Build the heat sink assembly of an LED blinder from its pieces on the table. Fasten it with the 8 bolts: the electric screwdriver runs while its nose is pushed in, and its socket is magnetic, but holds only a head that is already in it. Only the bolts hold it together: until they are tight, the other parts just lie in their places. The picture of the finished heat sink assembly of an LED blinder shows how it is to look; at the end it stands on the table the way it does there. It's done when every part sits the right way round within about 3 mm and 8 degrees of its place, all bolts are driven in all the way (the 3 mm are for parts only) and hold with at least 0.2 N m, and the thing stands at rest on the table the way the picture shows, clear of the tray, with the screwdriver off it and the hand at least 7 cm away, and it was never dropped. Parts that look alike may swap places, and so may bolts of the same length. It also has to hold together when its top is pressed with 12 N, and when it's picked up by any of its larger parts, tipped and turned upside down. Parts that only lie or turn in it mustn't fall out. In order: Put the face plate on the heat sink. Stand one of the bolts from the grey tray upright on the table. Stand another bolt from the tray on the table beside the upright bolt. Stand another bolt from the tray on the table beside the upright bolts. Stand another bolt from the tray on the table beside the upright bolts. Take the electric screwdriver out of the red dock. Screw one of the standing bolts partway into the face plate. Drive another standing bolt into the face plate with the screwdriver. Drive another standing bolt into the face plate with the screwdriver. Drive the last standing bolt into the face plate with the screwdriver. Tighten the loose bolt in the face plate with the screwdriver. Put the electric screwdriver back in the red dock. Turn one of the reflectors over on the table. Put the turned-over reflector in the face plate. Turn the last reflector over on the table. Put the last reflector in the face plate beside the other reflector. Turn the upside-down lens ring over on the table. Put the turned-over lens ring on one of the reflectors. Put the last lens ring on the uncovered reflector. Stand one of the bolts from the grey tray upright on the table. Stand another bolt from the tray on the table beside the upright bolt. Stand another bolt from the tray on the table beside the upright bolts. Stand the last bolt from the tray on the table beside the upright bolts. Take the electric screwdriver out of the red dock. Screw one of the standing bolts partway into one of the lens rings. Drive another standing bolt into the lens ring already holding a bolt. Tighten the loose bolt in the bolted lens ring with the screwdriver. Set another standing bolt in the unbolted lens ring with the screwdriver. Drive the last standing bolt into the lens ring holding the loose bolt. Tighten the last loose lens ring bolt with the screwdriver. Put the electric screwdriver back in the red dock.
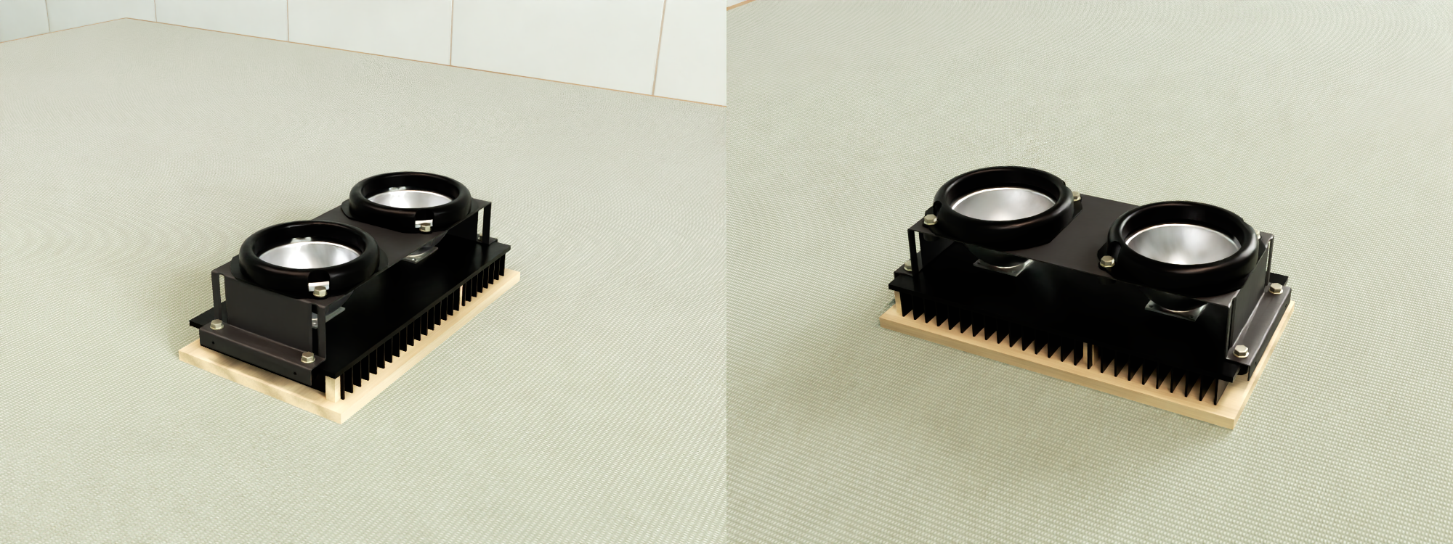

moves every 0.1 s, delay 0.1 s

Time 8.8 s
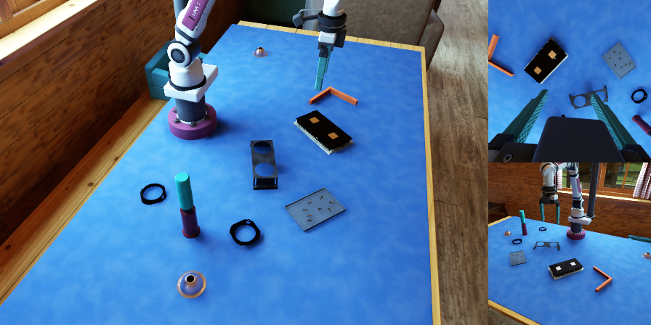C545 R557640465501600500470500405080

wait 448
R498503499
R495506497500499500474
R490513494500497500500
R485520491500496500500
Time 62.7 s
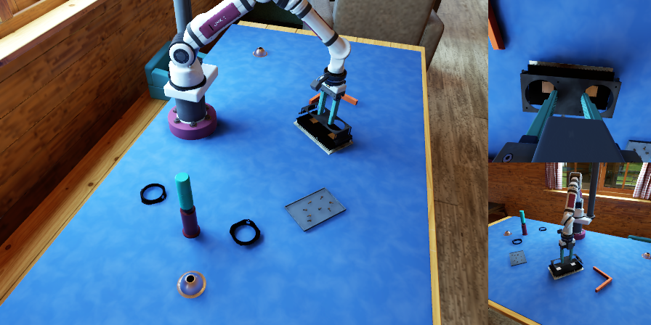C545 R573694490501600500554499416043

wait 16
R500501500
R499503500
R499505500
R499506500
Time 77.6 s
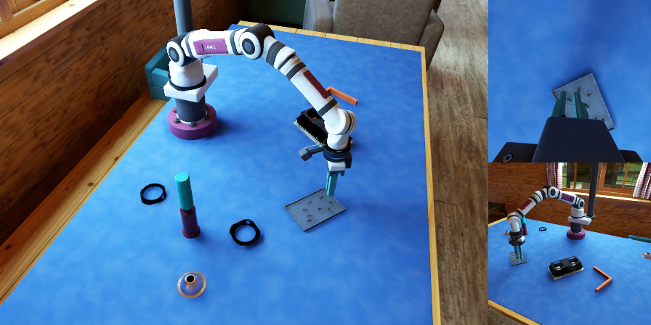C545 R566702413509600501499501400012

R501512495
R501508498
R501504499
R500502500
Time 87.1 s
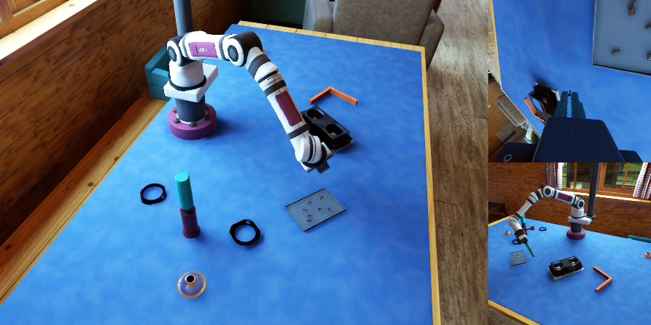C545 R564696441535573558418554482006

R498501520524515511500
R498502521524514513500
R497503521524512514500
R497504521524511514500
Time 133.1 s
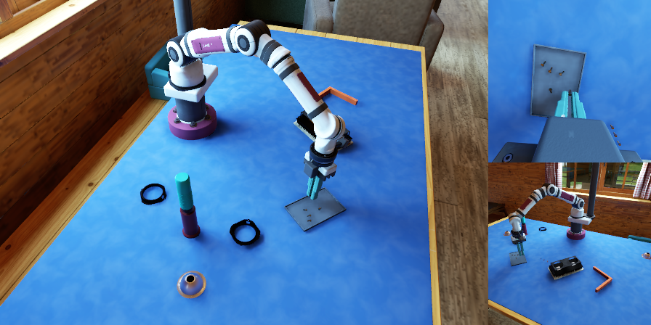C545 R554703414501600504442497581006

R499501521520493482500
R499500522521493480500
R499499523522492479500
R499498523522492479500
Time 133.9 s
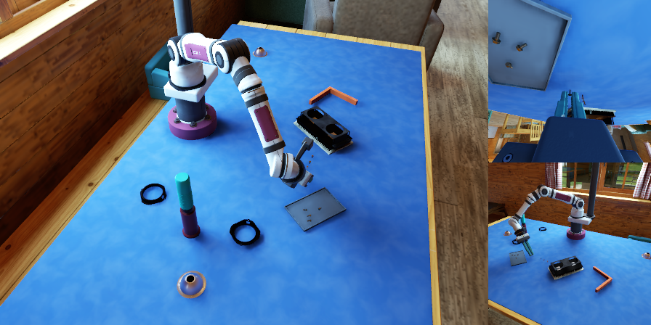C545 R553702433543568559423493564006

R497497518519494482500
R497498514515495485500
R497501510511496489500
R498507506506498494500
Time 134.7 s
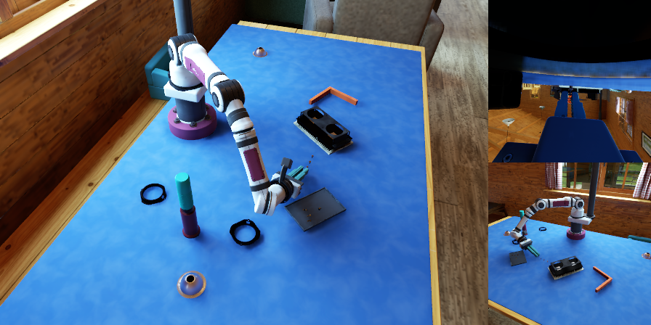C545 R552704441551535579416498555006

hold
hold
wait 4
R500500500500500499500
hold
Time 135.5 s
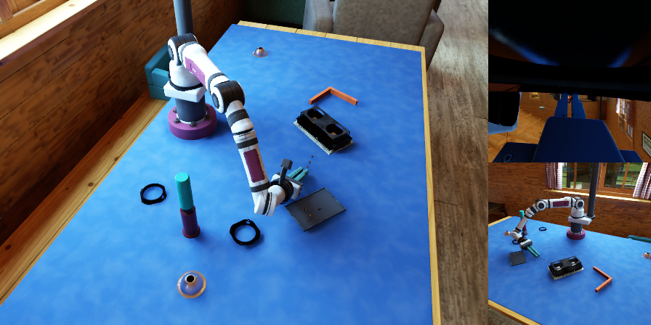C545 R552704441551535579416499555006

hold
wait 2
R500502500
R500503500
hold
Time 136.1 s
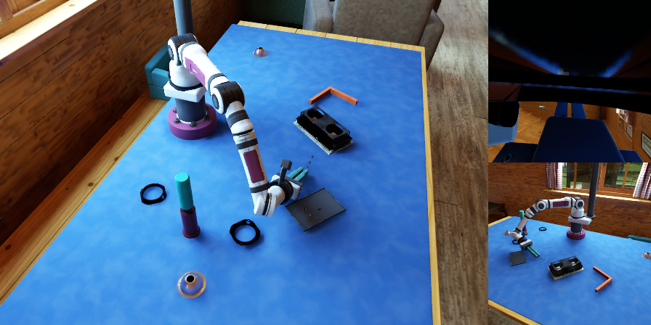C545 R552705441551535579416499555006

R500501500
hold
R500501500500500500514
R500501500500500501506
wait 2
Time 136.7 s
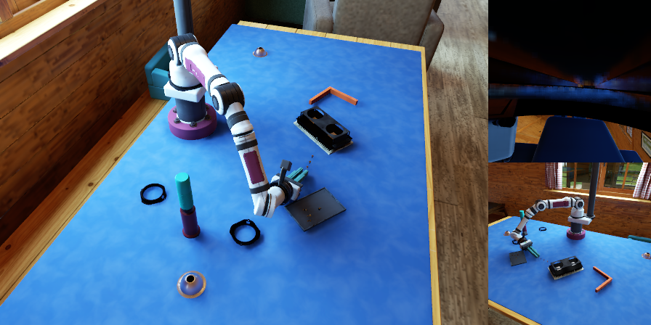C545 R552705441551535579416498555012

hold
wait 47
R500498500
R500495500
R499490498
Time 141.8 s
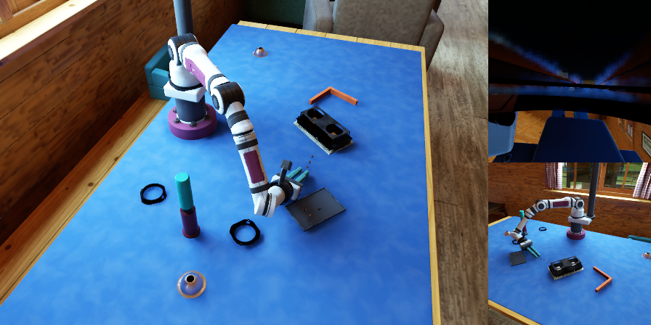C545 R552705441551535579416498555012

R497486497
R495481495499499500500
R492477494496498499500
R486474492493496499500
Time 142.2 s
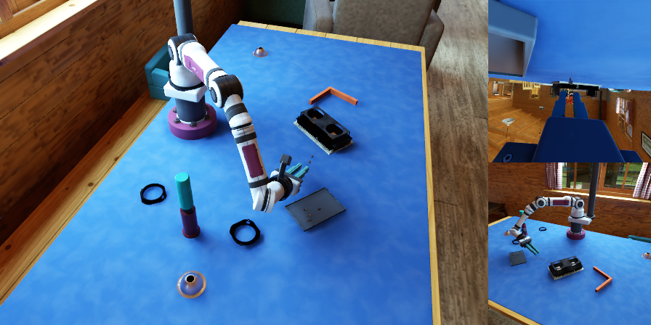C545 R550697439550537578416500554012

R480473489489494500540
R472470484484491500540
R466466479480488500540
R462464476478487500500
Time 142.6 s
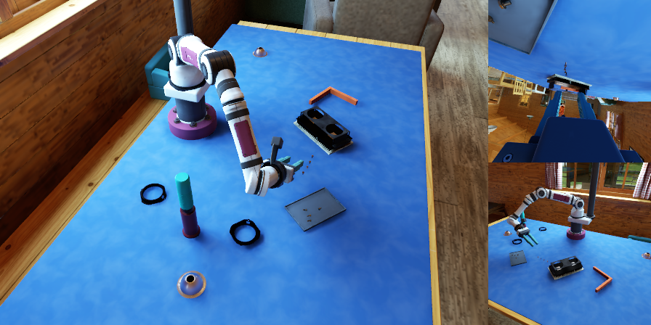C545 R539684432543554573411512543043

R459464475476486500500
R458467476475486500500
R458471476476486500500
R459475476476486500500
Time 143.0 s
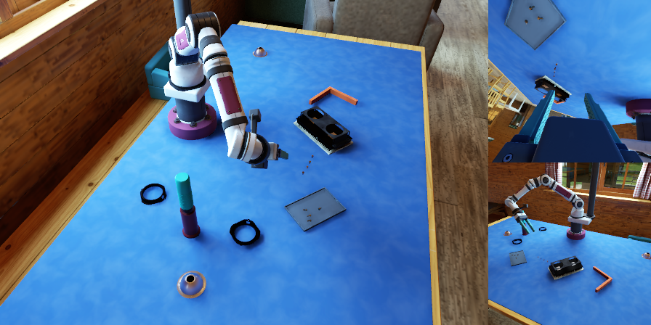C545 R522671422531576556405524520054

R459477477476486501500
R458477478475486501500
R457478477475486500500
R457479476475486500500
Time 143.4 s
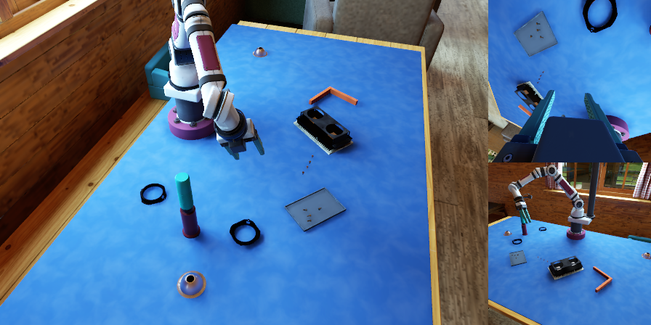C545 R504661413524592531404527493054

R458481476475487501500
R459483477475487501500
R459484477475487501500
R458487476475487501500
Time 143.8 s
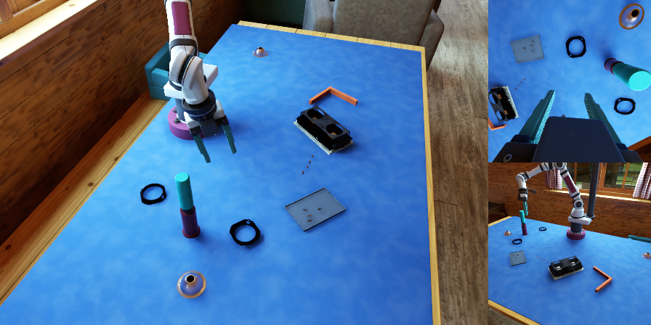C545 R487654403522598501408520466054

R459492476476487501500
R463498478477488501500
R469503481479490500500
R477511483484492500500
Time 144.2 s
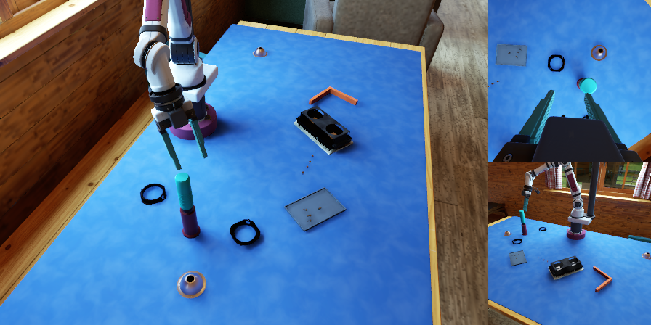C545 R472653394525593473416507447054

R484519484488494501500
R493527487493497501500
R500532489496499501500
R504530491
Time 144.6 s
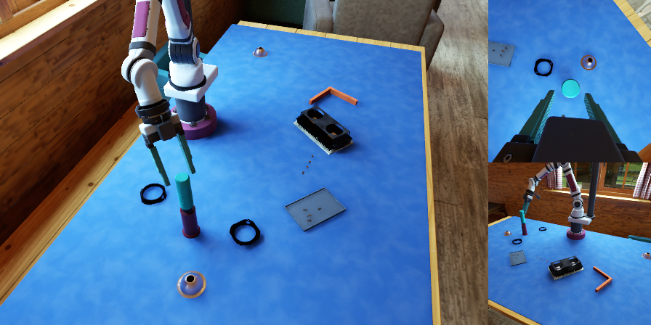C545 R468663389526590464419500441054

R505525493
R504518495
R503511497
R501505498
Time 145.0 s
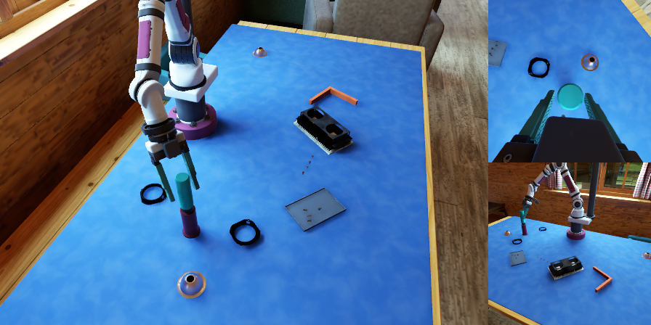C545 R470671386526590464419500441054

hold
hold
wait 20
R501503499
R502507498
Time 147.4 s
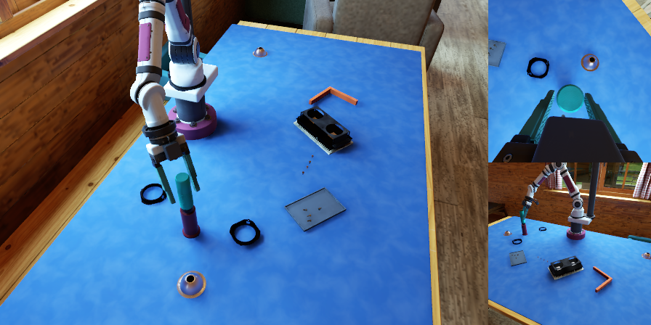C545 R470671386526590464419499441054

R503510497
R503511496
R503508497
hold
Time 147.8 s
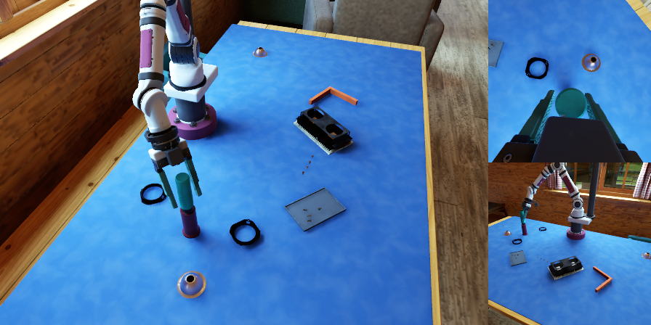C545 R471676385526590464419500441054

hold
R500500500500500500460
R500500500500500500460
R500500500500500500460
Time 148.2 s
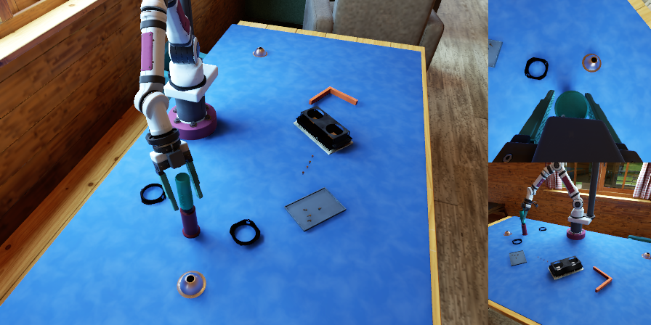C545 R472676385526590464419499441045

R500500500500500500460
R500500500500500500466
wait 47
R500497500
R500489500
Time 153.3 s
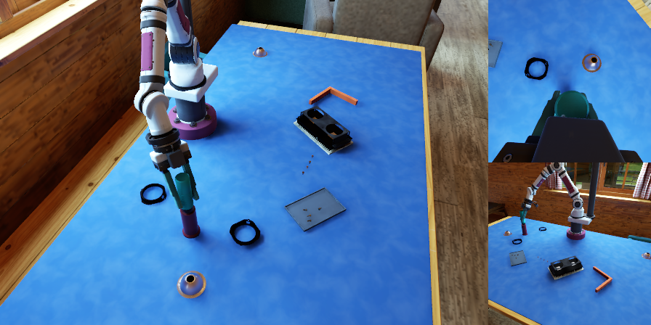C545 R472676385526590464419500441034

R500477500
R500463500
R500453500
R502446500499499501500
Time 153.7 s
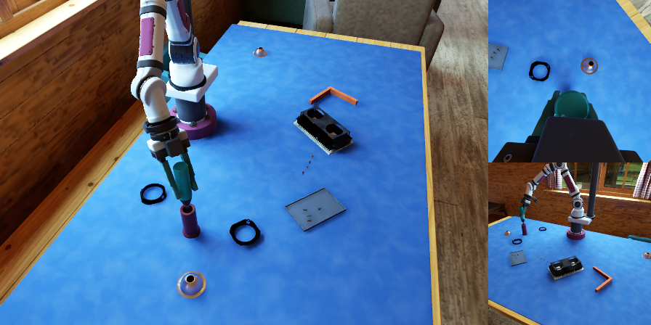C545 R472662385525590464419499442033

R506445500499497504500
R512446499497493507500
R518451498496490511500
R525458498494487516500
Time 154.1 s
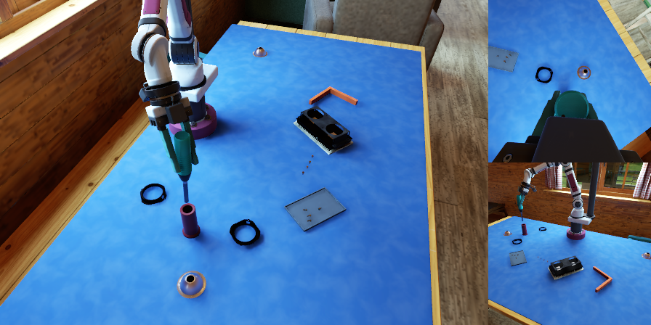C545 R476640385519591463425489435033

R530464498493485519500
R534468499492483520500
R536472498492482520500
R536472498492482521500
